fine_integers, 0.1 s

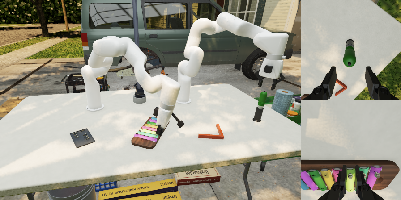R 490 52 807, -12 -18 -98, 85 -52 -1, 17. L 424 694 999, 0 0 -100, 87 50 0, 60. Camera 1308 -144 1360, -90 16 -41, 17 99 0
48996,5178,80698,26445,14779,-2918,1672,42449,69427,99910,-15778,-27163,-17,5982

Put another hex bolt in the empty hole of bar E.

48881,5099,80798,26441,14774,-2932,2545,42441,69438,99912,-15775,-27164,-14,5982
